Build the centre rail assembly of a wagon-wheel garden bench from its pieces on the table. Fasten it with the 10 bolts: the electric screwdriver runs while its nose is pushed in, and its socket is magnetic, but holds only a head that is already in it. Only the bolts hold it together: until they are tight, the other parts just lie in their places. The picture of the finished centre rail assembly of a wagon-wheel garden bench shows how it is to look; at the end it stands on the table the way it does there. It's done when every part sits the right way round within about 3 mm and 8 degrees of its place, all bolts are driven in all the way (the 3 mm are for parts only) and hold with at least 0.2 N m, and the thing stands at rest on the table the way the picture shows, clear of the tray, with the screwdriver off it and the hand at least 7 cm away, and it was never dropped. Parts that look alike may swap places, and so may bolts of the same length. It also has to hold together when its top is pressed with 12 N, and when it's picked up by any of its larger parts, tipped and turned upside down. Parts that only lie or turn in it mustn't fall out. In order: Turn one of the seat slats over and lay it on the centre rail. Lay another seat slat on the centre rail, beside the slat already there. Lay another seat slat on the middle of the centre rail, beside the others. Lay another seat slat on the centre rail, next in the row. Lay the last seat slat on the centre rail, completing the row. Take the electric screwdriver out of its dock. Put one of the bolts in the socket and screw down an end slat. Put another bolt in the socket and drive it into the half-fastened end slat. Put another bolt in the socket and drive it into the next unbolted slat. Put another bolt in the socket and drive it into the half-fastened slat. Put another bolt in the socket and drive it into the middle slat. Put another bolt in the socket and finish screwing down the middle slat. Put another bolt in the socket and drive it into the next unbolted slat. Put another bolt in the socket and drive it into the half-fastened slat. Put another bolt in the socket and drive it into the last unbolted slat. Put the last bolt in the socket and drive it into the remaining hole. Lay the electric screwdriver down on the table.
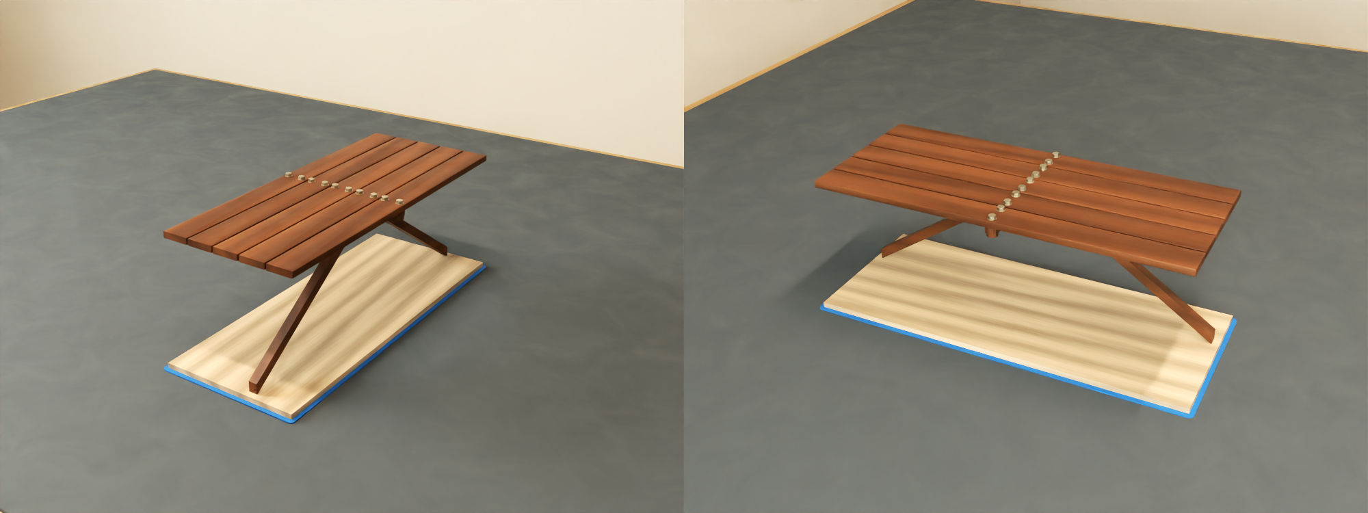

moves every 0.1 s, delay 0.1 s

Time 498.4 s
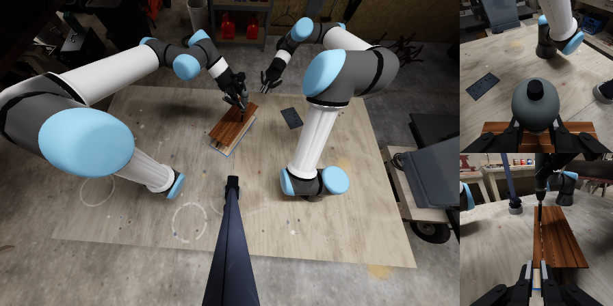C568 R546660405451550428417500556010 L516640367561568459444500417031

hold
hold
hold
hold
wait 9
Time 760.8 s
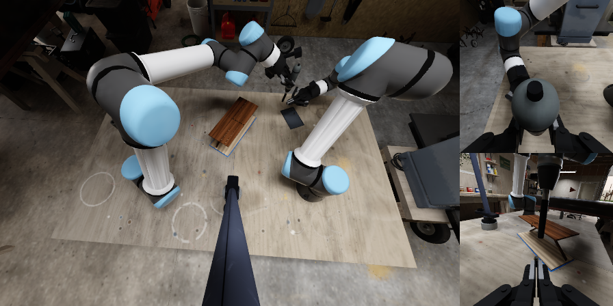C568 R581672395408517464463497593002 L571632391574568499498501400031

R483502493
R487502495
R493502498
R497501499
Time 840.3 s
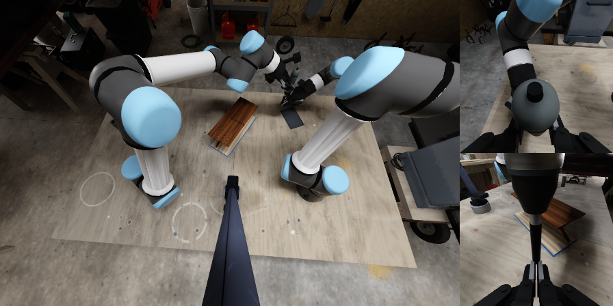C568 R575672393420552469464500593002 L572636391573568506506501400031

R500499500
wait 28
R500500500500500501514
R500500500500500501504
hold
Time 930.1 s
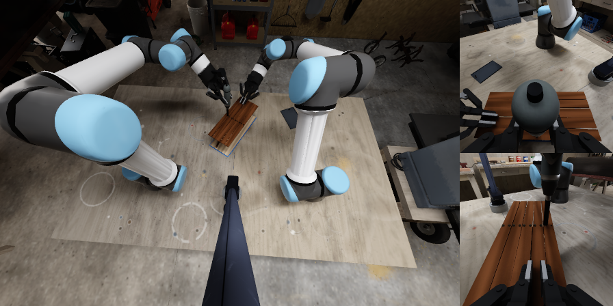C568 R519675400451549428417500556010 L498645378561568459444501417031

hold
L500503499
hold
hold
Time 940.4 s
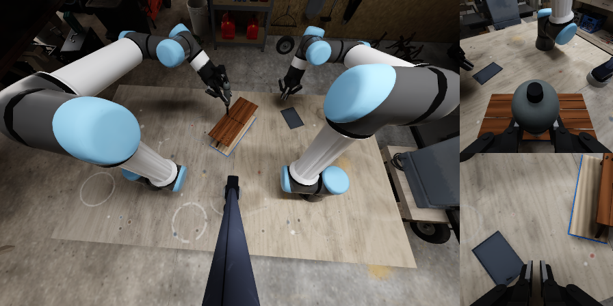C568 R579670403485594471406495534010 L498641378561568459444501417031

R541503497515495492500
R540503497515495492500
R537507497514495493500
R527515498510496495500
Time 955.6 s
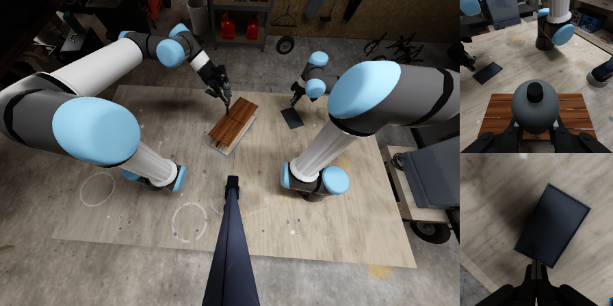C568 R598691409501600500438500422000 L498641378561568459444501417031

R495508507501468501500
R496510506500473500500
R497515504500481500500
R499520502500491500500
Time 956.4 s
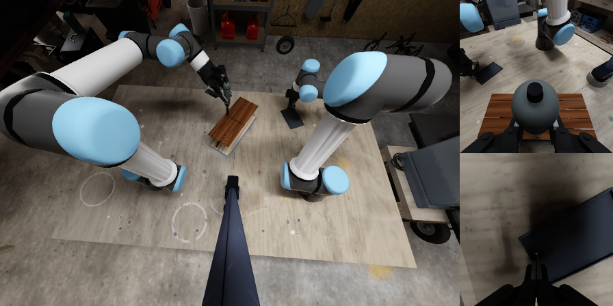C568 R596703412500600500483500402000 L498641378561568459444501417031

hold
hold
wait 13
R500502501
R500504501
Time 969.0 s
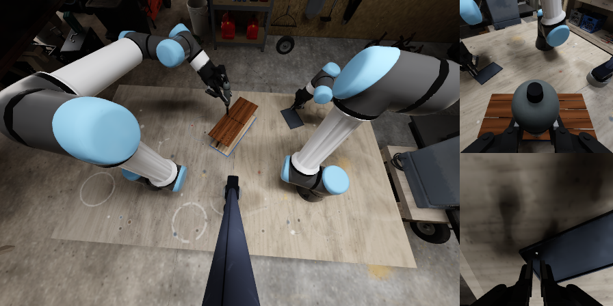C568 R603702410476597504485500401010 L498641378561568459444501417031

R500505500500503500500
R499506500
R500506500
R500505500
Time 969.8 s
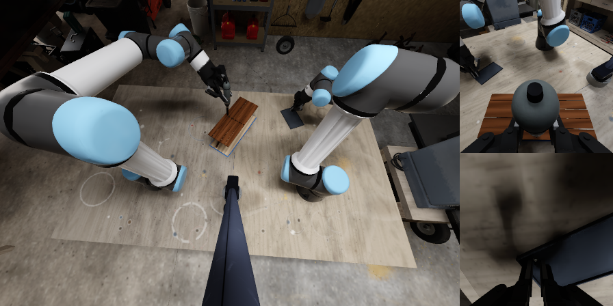C568 R603705410476597505482500402009 L498641378561568459444501417031

hold
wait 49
L500498500
R500496500 L500495500
R500491501 L501492500
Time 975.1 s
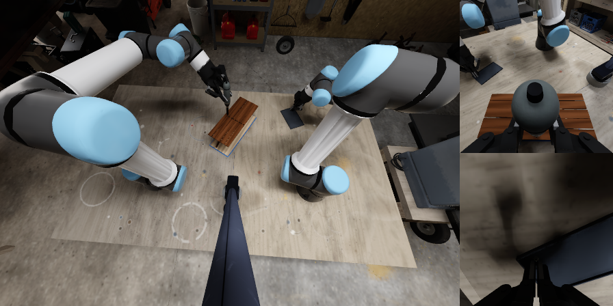C568 R603705410476597505482500402002 L498641378561568459444501417031

R500483501 L508492501
R499477500 L517492503500499500500
R499469499 L526492504
R499465499498502500500 L532492504500498499500
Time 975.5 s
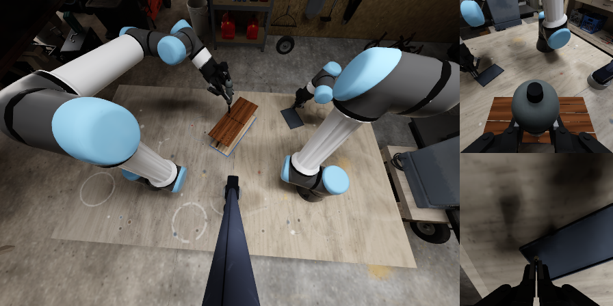C568 R603698410476597505482501402002 L501638378561568460444501417031

R497463498492509497500 L539492504500497499500
R493466496484516495500 L543492505500497499500
R490475495479522492500 L547491506501496499500
R489487495476525491500 L548490507501496499500
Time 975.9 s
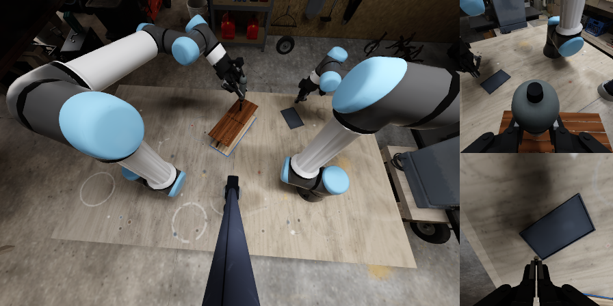C568 R601682409481598495465488407002 L520635380562568461447500415031

R488493495474526491500 L549490506500496499500
R488494495474526492500 L548490506500496499500
R488493495474527491500 L550490507500496499500
R488493495475526491500 L549490507500496498500
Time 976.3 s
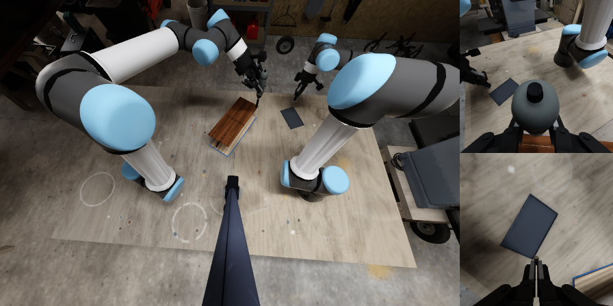C568 R596678407486594469434468432002 L539631383564568464451500413031

R487493494474526491500 L548491506501497498500
R487493494474527492500 L545491506501497499500
R487493495474527492500 L540493507500497499500
R487493495474527492500 L534496508500497499500
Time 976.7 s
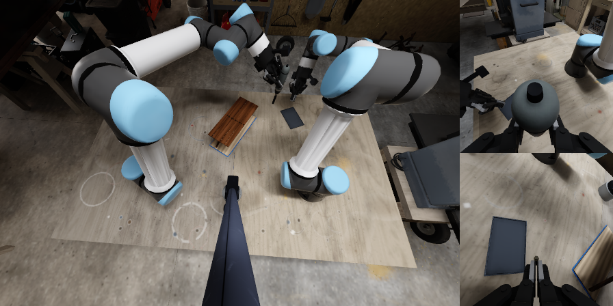C568 R590674405479578441409462482002 L562627385565568467455501411031

R487493495474527492500 L524503510
R487492496475527492500 L514509512
R487492496475526492500 L507510510
R487494496475526492500 L504506506
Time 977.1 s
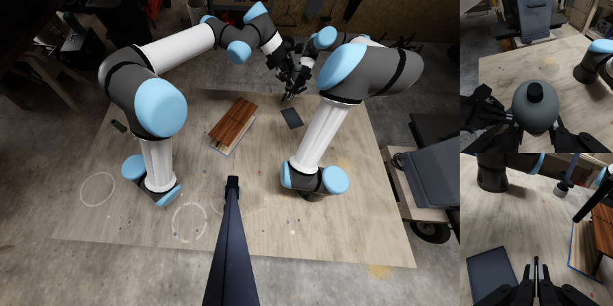C568 R584671403461557428408477531002 L571629390566568469457501410031

R486496494478523493500 L502502503
R485499491482519494500
R485504488490511497500
R485508485496505499500
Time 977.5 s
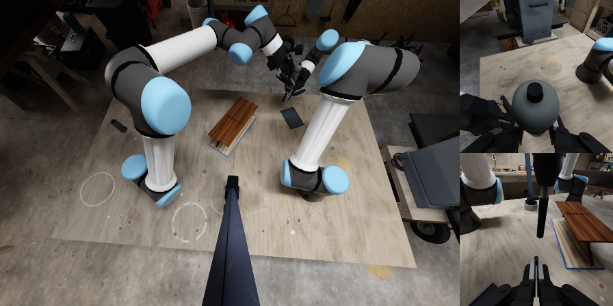C568 R578669400444541428421499561002 L572631391567568469457501410031

R489507487
R493505491
R497503496
hold
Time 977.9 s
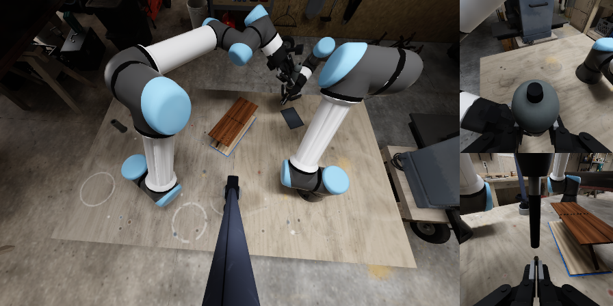C568 R574672395442540429422500563002 L572631391567568469457501410031

hold
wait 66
L500501501
L500504501
L499506501
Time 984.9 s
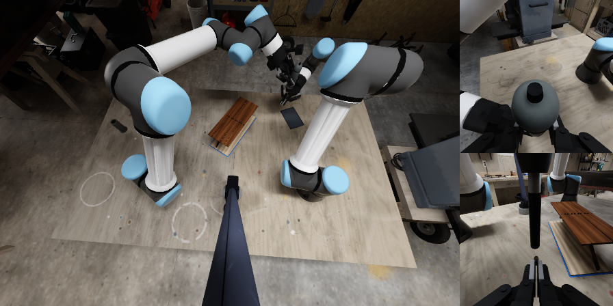C568 R574672395442540429422500563002 L572631391567568469457501410031

L499508501
L500508501
L500507500
R500499500 L500505500
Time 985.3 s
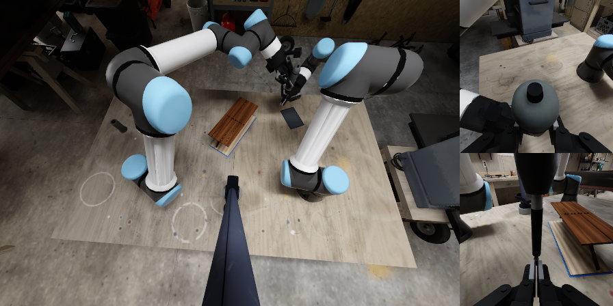C568 R574672395442540429422500563002 L572634391567568469457501410031

L500504500
L500503500
L500502500
R500500500500498500500 L500502500
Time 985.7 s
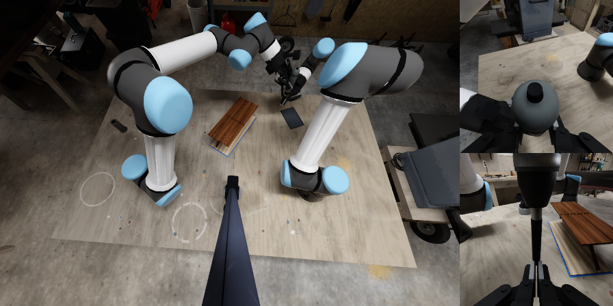C568 R574672395442540429422500563002 L572636391567568469457501410031

R499500500500493500500
R499499500500496500500
R500499499500506500500
R501499499500508501500 L500500500
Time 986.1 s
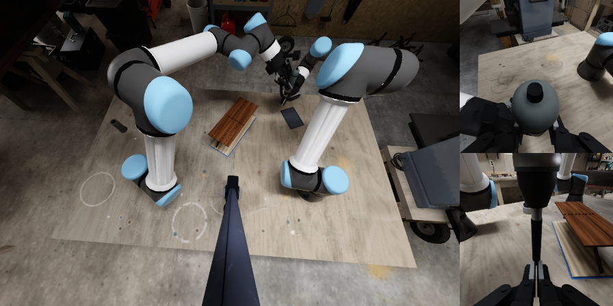C568 R574672395446540426419501559002 L572637391567568469457501410031

R500499500500501501500
R500499501500496500500
L500500500
R500499500
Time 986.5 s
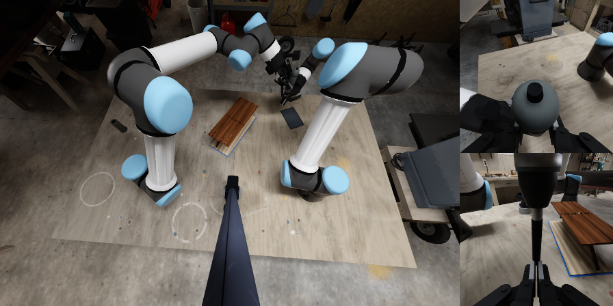C568 R574672395444541428421500561002 L572636391567568469457501410031

hold
hold
hold
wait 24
R500499500499500500514
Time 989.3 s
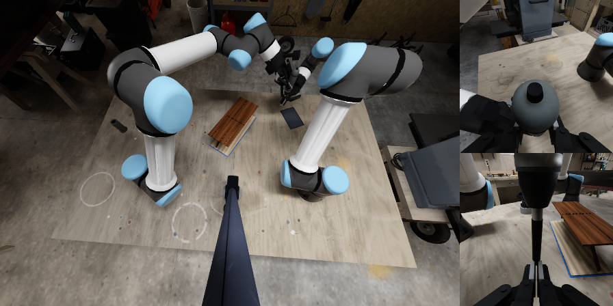C568 R574672395444541428421500561002 L572636391567567469457501410031

R500500500499500500504
hold
R502499502 L500495500
R503497504501500500500 L500492500
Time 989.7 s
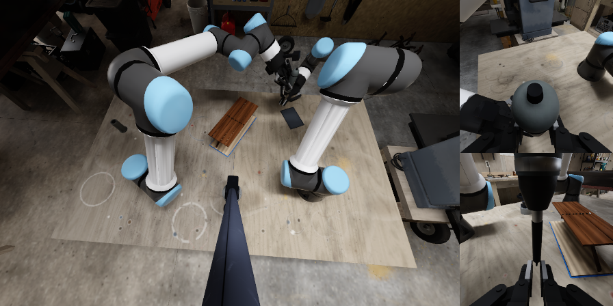C568 R574672395444540428421501561010 L572637391567568469457501410031

R506496508 L494490499
R509494512 L485493498
R507491516 L476495497500501499500
R499488520 L469498496500502500500
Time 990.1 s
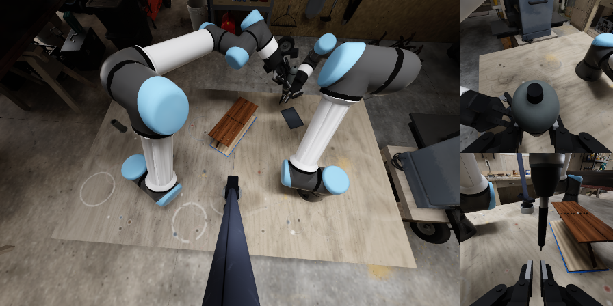C568 R577669400444541428421500562010 L566634390567567469457502410031

R485488520501499499500 L462499495500503500500
R472489518502498499500 L456499494499503500500
R462488517502498499500 L451499494499503501500
R457489517502499499500 L449499494500504501500
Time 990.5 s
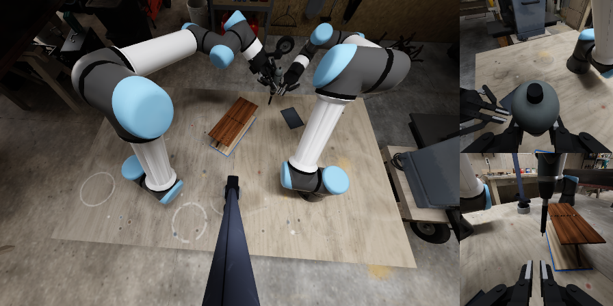C568 R567664408446544428420500560010 L548634388566567466454502411031

R456489517502499499500 L448499493500504501500
R457488517502499499500 L449499493499504501500
R457489517502499499500 L448499493499504501500
R459490515502499499500 L449500493500504501500
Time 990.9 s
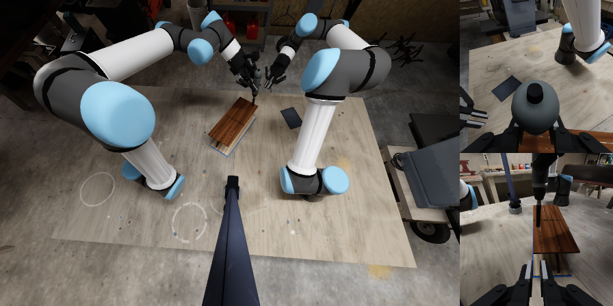C568 R548659416449547428418500558010 L526634385565567463449501414031

R462492513501499499500 L449499493500503501500
R467494510501499500500 L450499493499503501500
R475500502501500500500 L455500494499504501500
R483506494 L460500495
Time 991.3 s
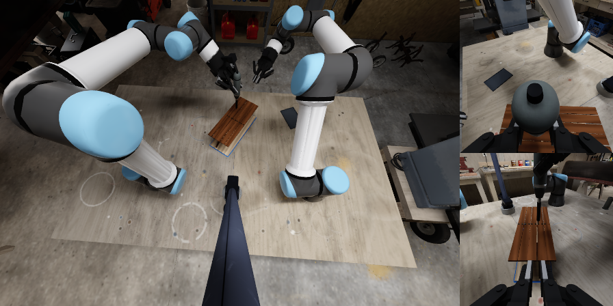C568 R534657420451550428417500556010 L504634382563567461446502416031

R490509491 L471505496500503501500
R494508492 L481512498
R497504494500500500500 L491514499
L497512500
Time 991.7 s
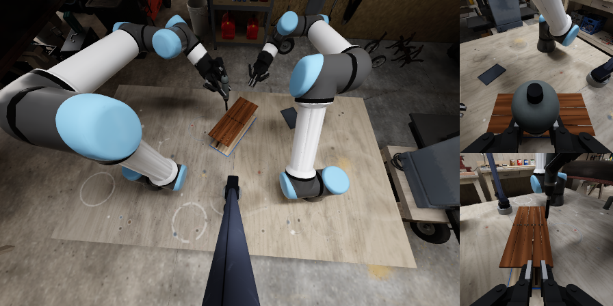C568 R530660416451549428417500556010 L495638381562567459444501417031

R500500500 L499507500
hold
hold
hold
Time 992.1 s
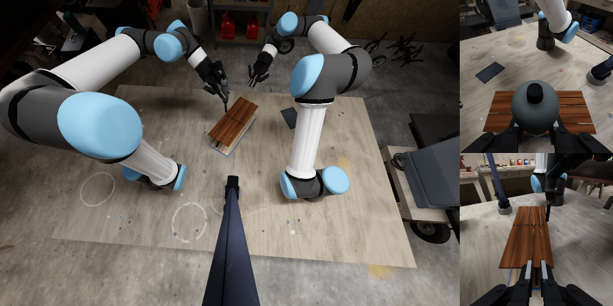C568 R530660416451549428417500556010 L495640381562567459444501417031

hold
hold
hold
hold
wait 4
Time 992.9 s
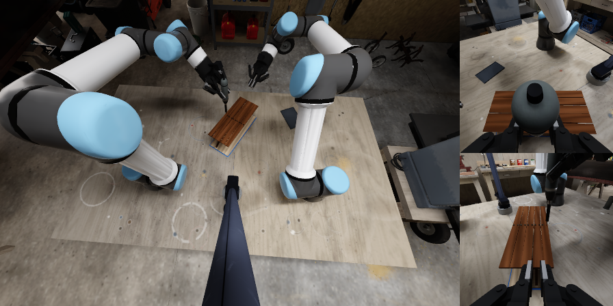C568 R530660416451549428417500556010 L495640381562567459444501417031

hold
hold
hold
hold
hold
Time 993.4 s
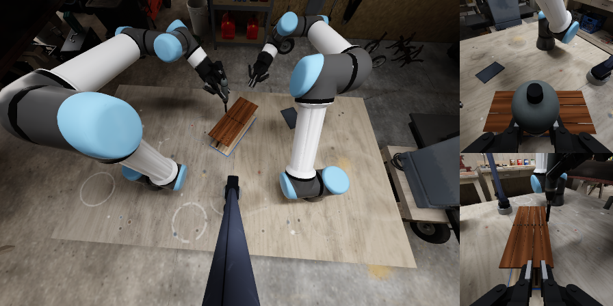C568 R530660416451549428417500556010 L495640381562567459444501417031

hold
hold
hold
hold
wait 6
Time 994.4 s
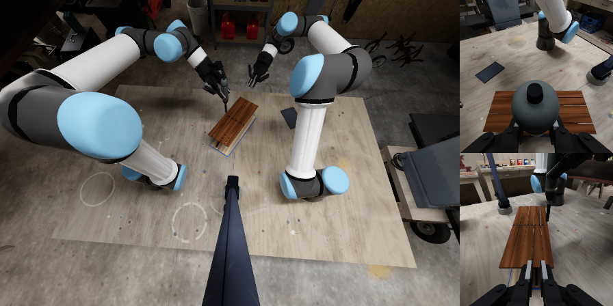C568 R530660416451549428417500556010 L495640381562567459444501417031

hold
hold
hold
hold
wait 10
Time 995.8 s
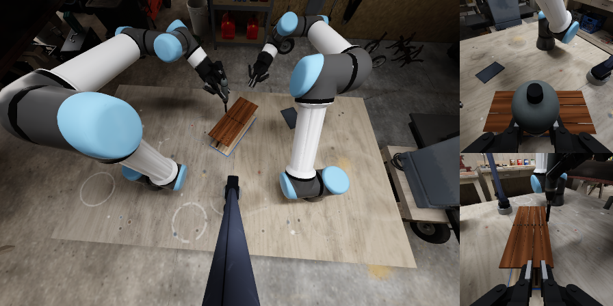C568 R530660416451549428417500556010 L495640381562567459444501417031

hold
hold
hold
hold
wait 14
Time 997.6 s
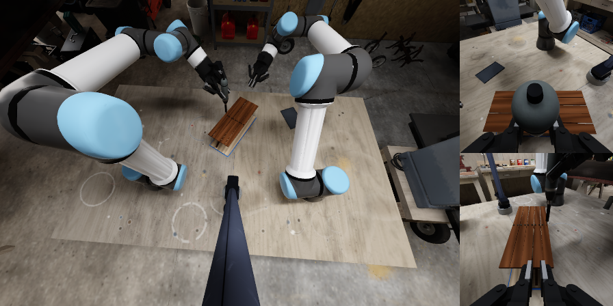C568 R530660416451549428417500556010 L495640381562567459444501417031

hold
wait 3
R500501499 L500500500
R498503497 L499502498
R495506493 L497504496
